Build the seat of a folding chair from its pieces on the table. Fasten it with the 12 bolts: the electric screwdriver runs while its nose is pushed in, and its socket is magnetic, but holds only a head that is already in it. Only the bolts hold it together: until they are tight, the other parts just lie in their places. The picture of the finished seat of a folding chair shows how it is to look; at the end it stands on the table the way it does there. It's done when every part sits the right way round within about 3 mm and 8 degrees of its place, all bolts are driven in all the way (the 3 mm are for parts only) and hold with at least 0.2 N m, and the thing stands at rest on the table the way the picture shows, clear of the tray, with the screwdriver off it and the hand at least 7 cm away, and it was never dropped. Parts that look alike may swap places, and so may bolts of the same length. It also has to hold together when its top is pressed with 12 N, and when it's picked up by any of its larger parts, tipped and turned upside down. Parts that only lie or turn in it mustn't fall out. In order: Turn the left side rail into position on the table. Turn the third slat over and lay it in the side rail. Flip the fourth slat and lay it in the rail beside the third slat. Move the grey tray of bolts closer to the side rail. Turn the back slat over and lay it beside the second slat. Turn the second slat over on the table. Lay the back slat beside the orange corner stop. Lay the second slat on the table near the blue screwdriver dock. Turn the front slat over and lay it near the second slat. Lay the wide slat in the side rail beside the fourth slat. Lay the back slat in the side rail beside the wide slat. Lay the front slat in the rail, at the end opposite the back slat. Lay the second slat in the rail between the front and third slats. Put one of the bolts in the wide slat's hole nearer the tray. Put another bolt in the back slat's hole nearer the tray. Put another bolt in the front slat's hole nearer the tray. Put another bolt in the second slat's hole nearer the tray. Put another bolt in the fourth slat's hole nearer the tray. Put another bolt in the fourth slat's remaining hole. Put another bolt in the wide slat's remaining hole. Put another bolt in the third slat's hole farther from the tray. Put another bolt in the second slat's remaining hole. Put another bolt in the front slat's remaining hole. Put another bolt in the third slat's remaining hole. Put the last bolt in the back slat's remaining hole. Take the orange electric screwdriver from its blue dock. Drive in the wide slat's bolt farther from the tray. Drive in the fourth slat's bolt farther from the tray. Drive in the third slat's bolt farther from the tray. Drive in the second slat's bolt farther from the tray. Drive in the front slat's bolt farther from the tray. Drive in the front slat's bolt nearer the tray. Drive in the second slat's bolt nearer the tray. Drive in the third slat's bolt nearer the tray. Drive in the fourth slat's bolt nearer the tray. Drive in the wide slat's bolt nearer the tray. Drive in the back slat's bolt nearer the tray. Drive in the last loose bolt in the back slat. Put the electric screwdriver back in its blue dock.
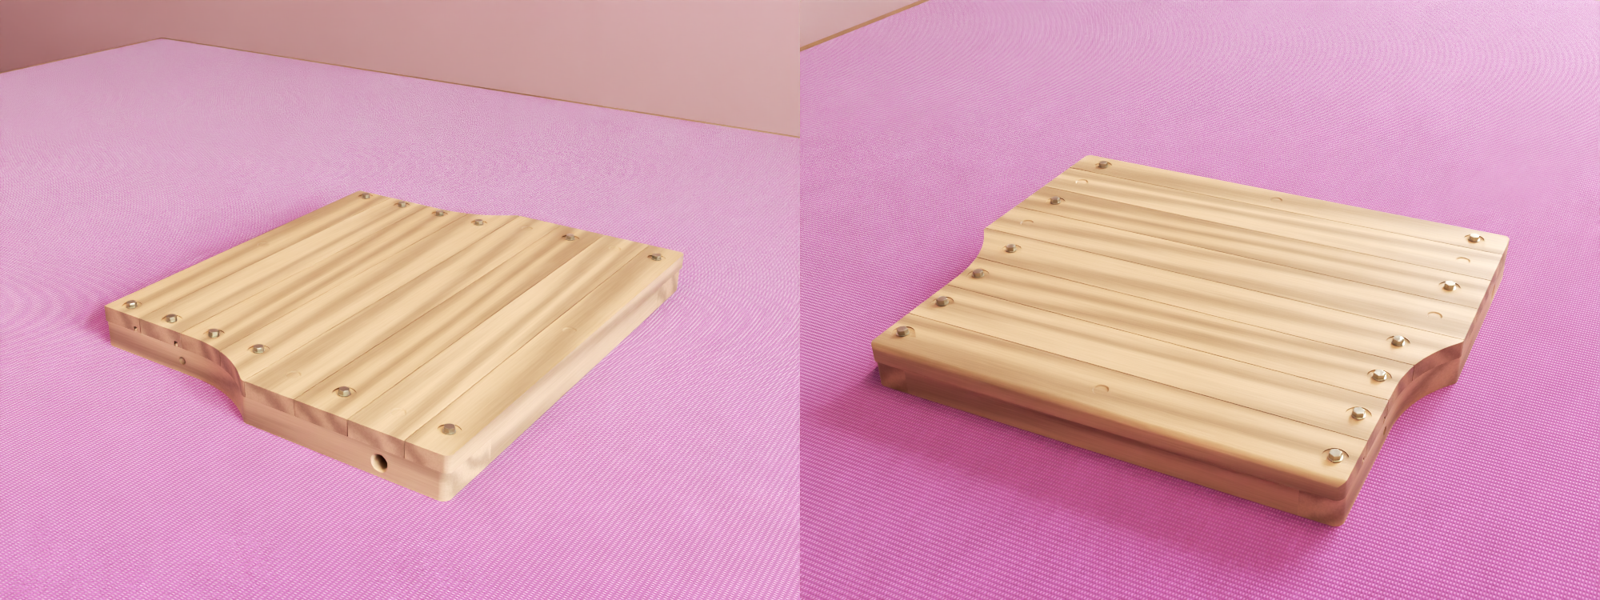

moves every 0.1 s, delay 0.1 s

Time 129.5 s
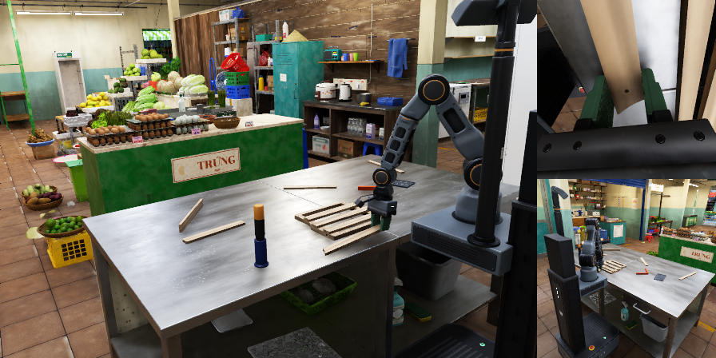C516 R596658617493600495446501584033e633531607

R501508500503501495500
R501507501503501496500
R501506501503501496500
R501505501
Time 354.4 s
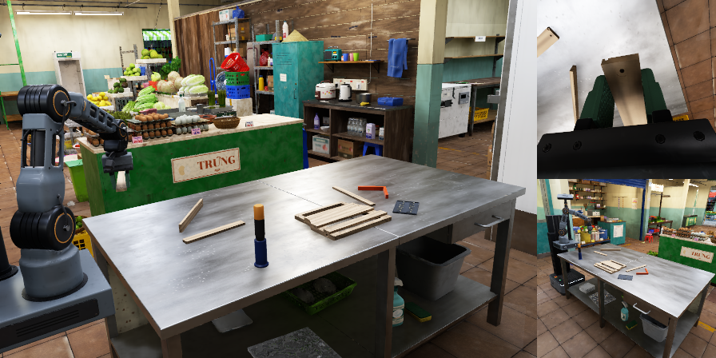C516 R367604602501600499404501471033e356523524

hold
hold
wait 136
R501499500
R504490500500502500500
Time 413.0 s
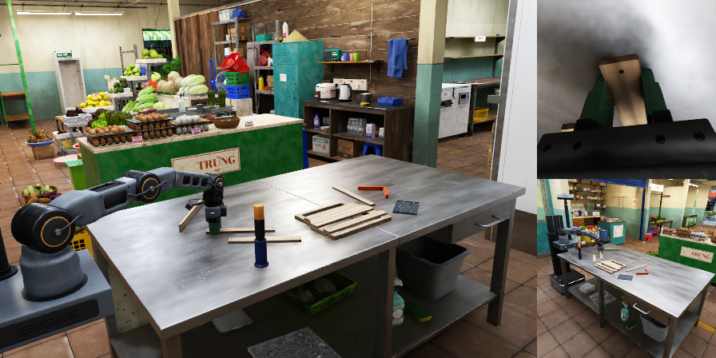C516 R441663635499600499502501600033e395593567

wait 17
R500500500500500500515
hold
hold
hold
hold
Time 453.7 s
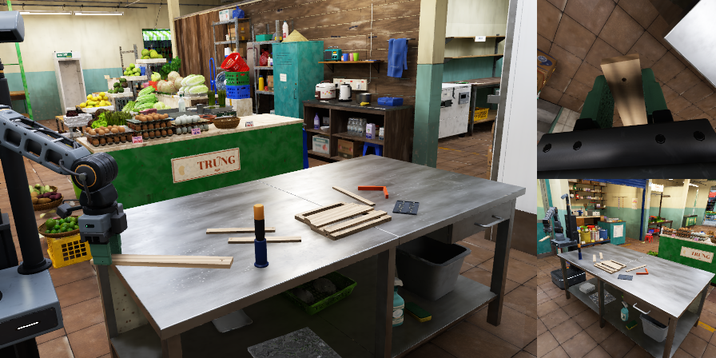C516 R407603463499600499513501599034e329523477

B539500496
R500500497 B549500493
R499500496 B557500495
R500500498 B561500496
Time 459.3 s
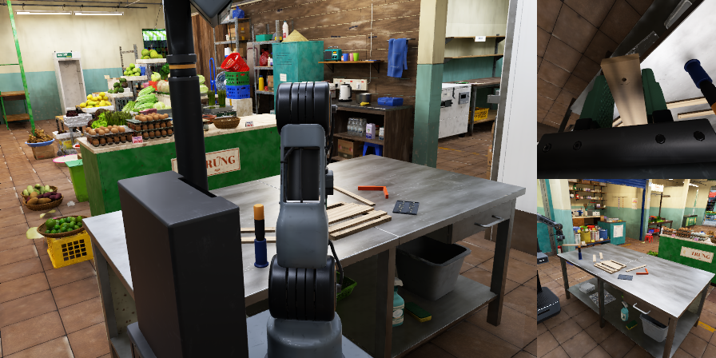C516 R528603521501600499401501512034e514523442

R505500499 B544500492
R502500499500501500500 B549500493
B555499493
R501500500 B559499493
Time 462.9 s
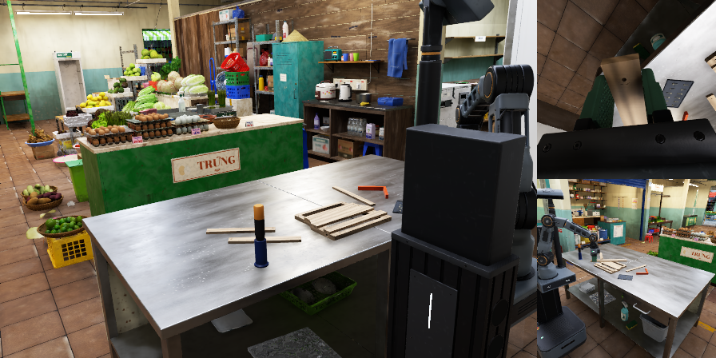C516 R664603606501600499401501512034e650523528

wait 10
B507500500
B519500500
B528500501
B526500501
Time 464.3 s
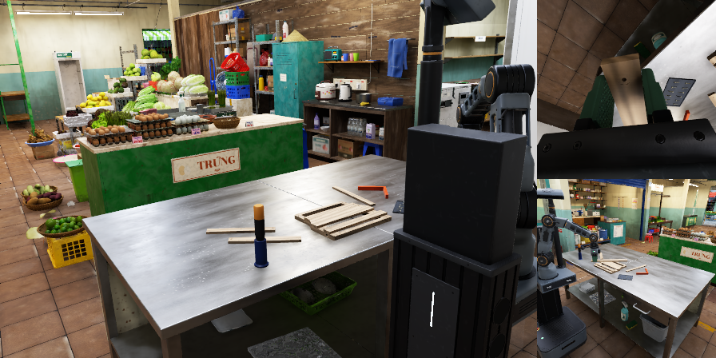C516 R667603608501600499401501513034e653523530

R498499500 B514500502
B504500504
R495499500501499500500 B501500509
R495500502500498500500 B502500515
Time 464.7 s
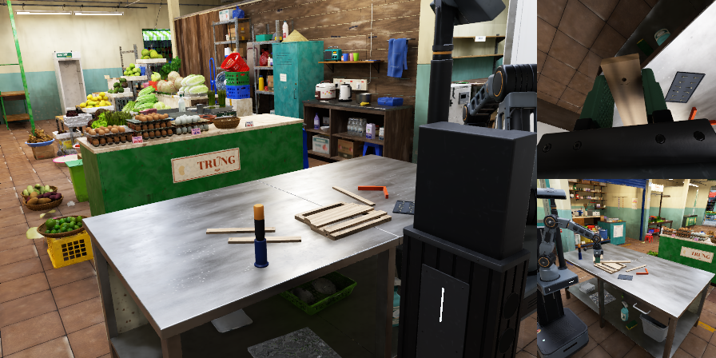C516 R672603612501600499401501512034e659523534

R492500503500498500500 B503500522
R489500502500497500500 B504500529
R488500502500497500500 B505500536
R488500502500497500500 B506500543
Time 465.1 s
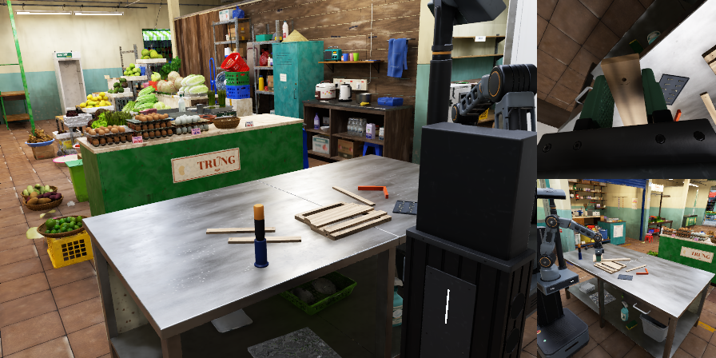C516 R663603615501600499400501502034e657523536

R488499502501497500500 B507500548
R489499501501497500500 B507500554
R490500500500497500500 B508501559
R490500500500498500500 B509501564
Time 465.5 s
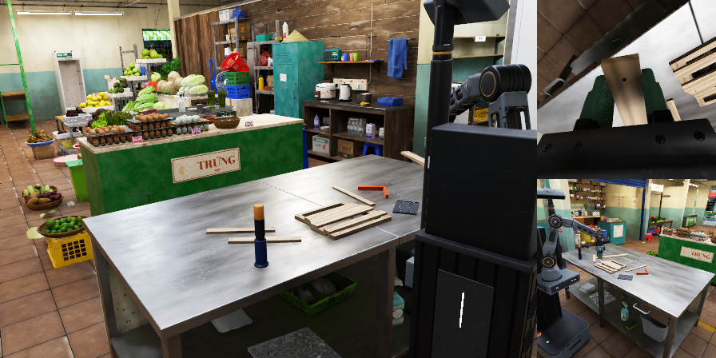C516 R644603618501600500401501484034e654523540

R491500500500498500500 B510501568
R492500499500498500500 B510501572
R493500498501498500500 B511501576
R494499498501498501500 B511501579
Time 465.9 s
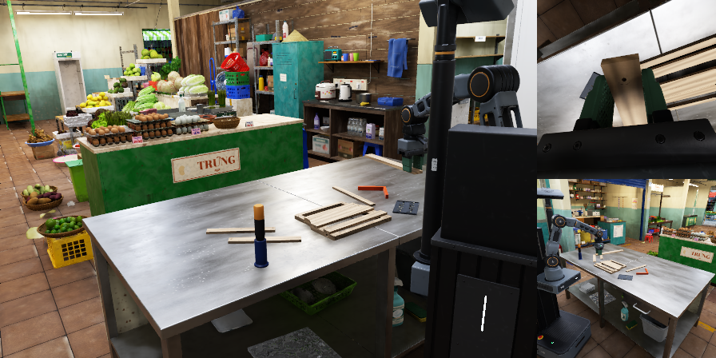C516 R620603618502600499408501461034e648523544

R494499498500498501500 B511501582
R495500498 B511501583
R496500498500499500500 B512501585
R498500499 B512501586
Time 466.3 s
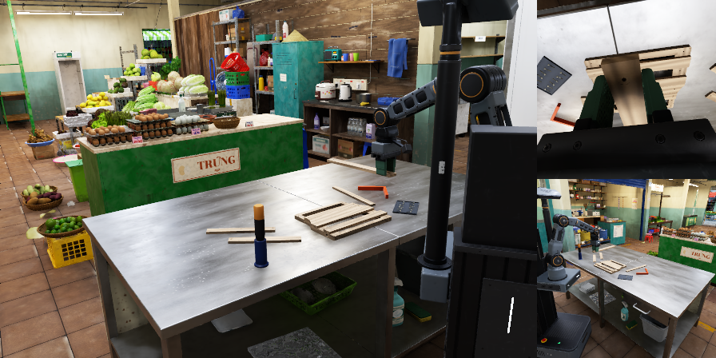C516 R594603611501600500421501438034e641523547

R498500499 B512501586
B512501585
B512501585
R501499501 B512501583
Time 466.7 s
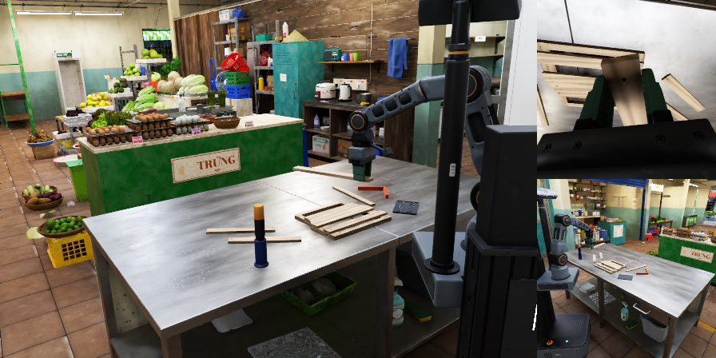C516 R572603597501600500440501420034e634524548

R502499501 B511501581
R502500502 B511501578
R502500503501501500500 B511501575
R503500505 B510501572
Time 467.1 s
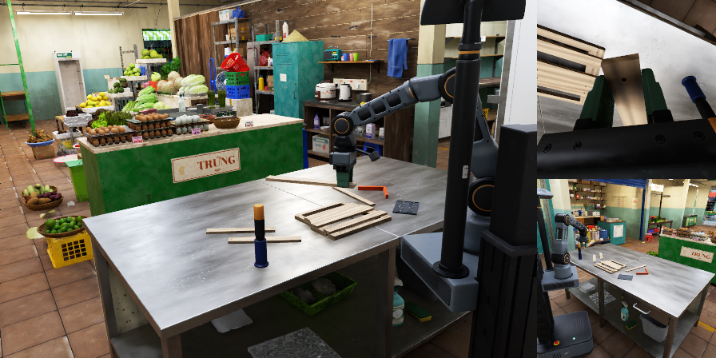C516 R555603581501600500461501408034e627523548

R503499505500502500500 B509501567
R503499506 B509501562
R503500508500502500500 B508501557
R503500508500502500500 B507501553
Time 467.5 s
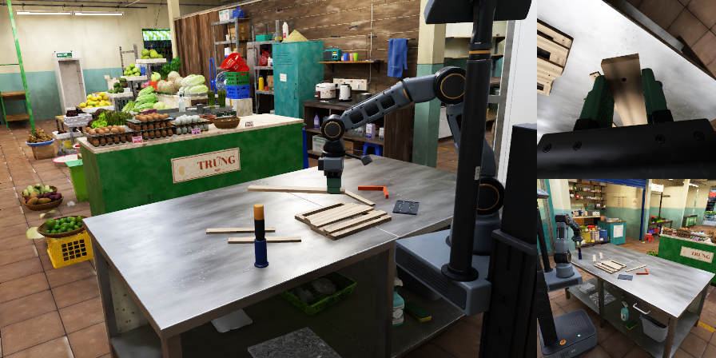C516 R545603566501600501479501402034e622523547

R503499507500502501500 B506501547
R503500509500503501500 B506501541
R503500510500503500500 B505501535
R503499511500503500500 B504501528
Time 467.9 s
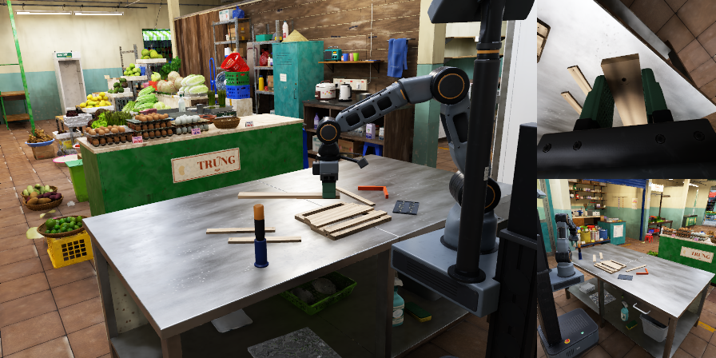C516 R540603557500600501490501401034e618523546

R503499511500503500500 B503501522
R503500511500503500500 B502501515
R503500511500503500500 B501501508
R503500512500503501500
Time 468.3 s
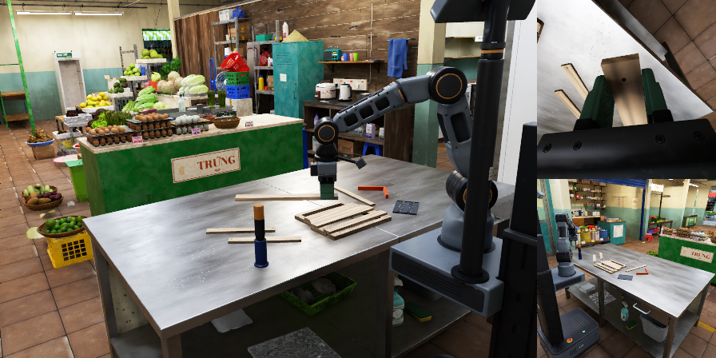C516 R538603555501600501492501400034e617523546

R502499511500502501500
R502499507
R501500503501501500500
R501500501
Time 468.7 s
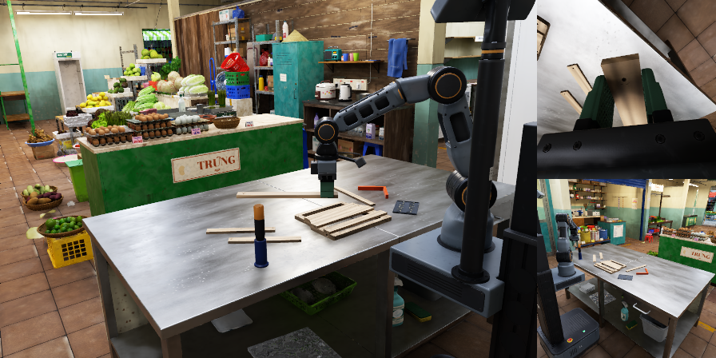C516 R539603559500600501490501401034e617523547

hold
hold
hold
hold
hold
B500500500
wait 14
B509500500
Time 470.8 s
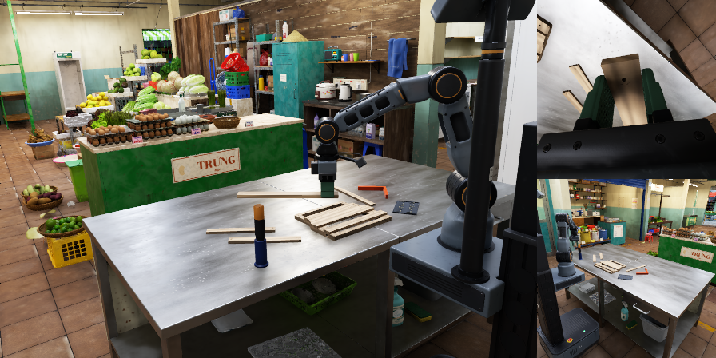C516 R539603559501600501489501401034e618523547

B524500499
R499501503 B538500495
R500501506500501500500 B543499491
R502499505 B540499493
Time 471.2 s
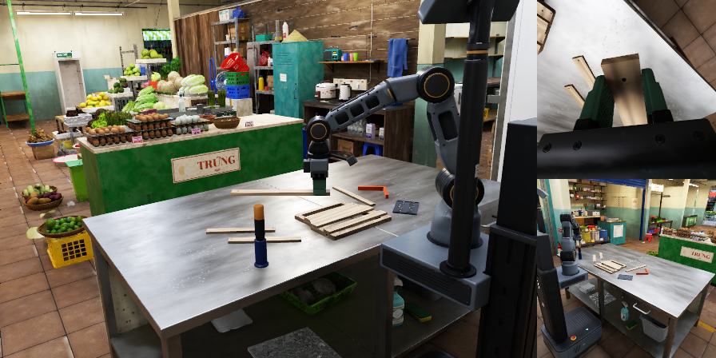C516 R533603569501600502489502401034e612523554

R501499502 B529499496
R500499498 B513499498
R500499496
R501499495500499501500
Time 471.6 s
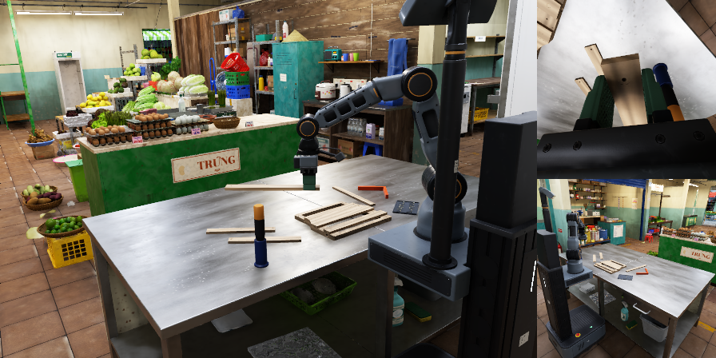C516 R528603579501600502487502401034e606523565

R499500497
R499500498
hold
hold
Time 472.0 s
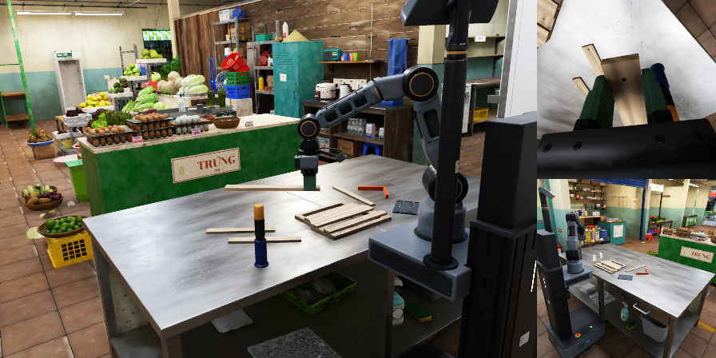C516 R528603578500600501488501401034e606523565

hold
R500500501
R500500501500500500500
R500500500 B500500500
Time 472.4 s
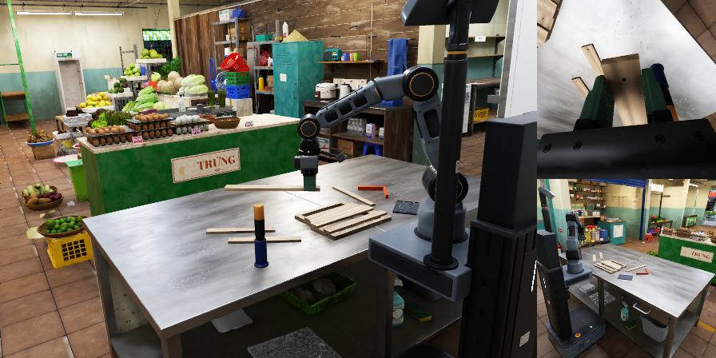C516 R528603577500600501488501401034e606523565

hold
hold
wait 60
R501495501
R503485503500499500500
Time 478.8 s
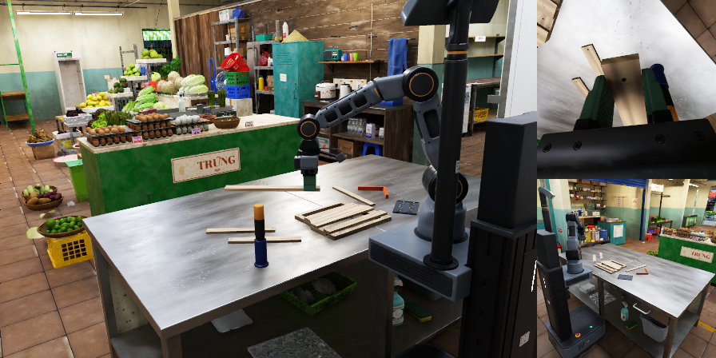C516 R528603577501600501488501401034e606523565

R510483511501497500500
R522496525501494500500
R531512535501492500500
R533521537502491500500
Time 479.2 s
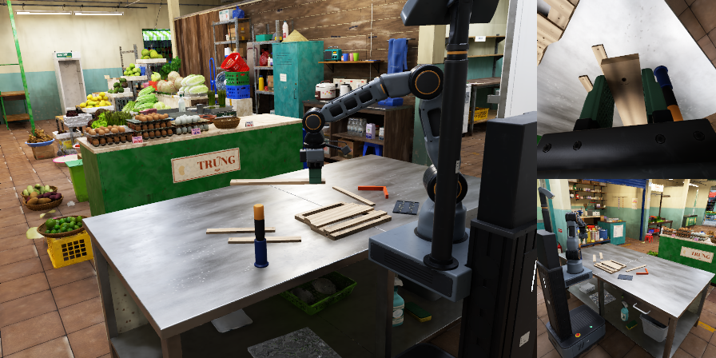C516 R534600585500600502495502400034e611522565

R533525536502490500500
R533526535502490500500
R533526536502491500500
R533525536502491500500
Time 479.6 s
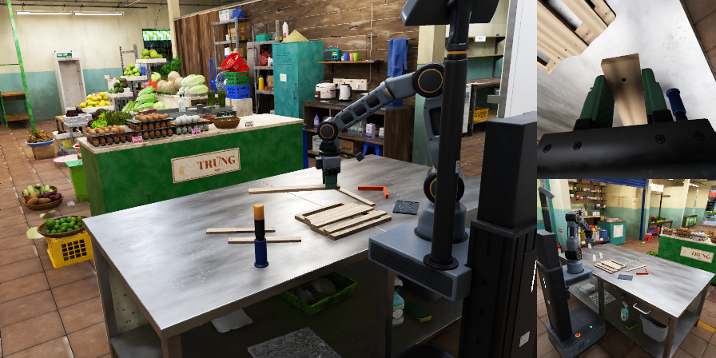C516 R548611601500600504510504401034e616521567

R533524536502491500500
R534525537502491500500
R535526538502491500500
R533526538502490500500
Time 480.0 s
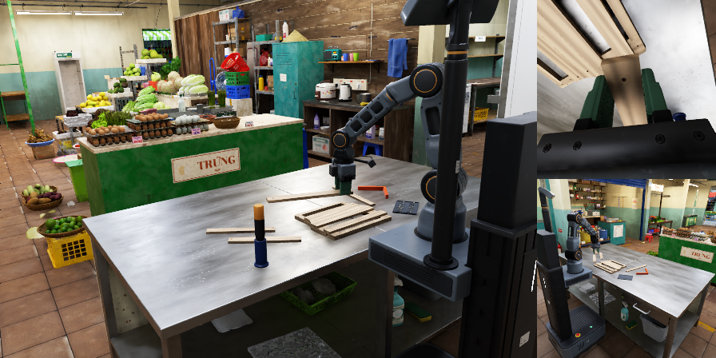C516 R562622617499600506523506403034e616521571

R531524538502490500500
R531523538502491500500
R532523538503491500500
R532524537502491500500
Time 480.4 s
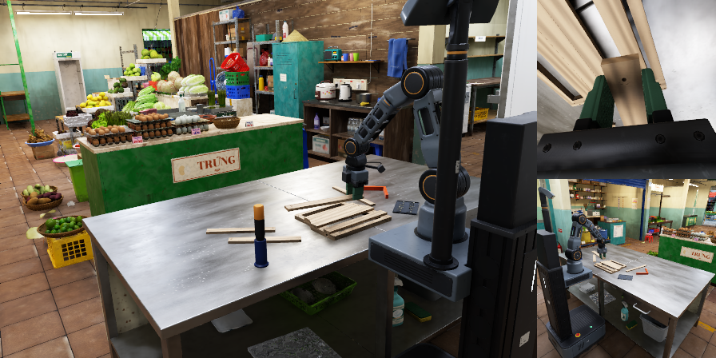C516 R576632633498600507537507407034e614523580

R532525537502491500500
R532525537502491500500
R532523535502491500500
R529522533502492501500
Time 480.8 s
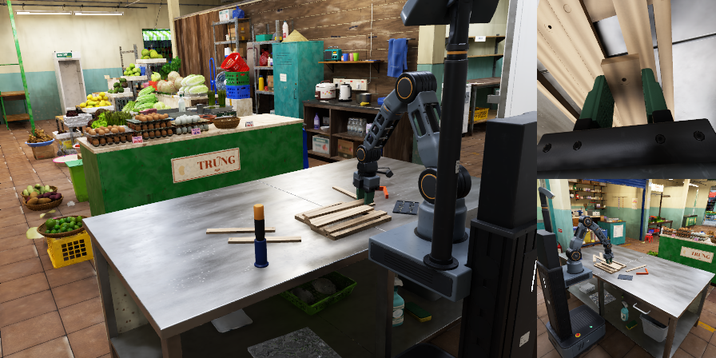C516 R589643649497600509550509414034e614528593

R523521527502493501500
R513519517501496500500
R505514507
R501507502
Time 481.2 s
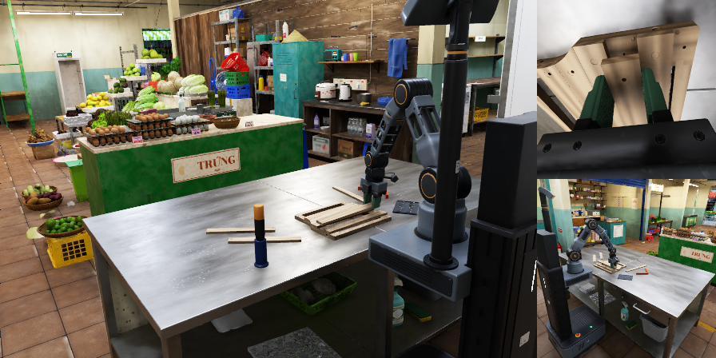C516 R597651659495599510556511418034e615534604

R500502500
hold
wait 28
R501502501
R502507503499499502500
